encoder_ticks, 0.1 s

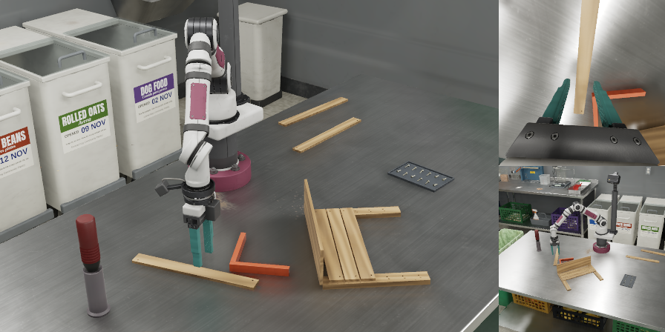R joints 50 46 89 -13 52 -84, 295 -350 55, 1 0 -100, -35 94 0, 46. Camera 1293 -1260 952, -61 65 -45, 74 67 -3
2617,2574,3060,1894,2638,1088,46

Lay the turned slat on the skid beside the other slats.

2648,2572,3087,1895,2615,1073,46
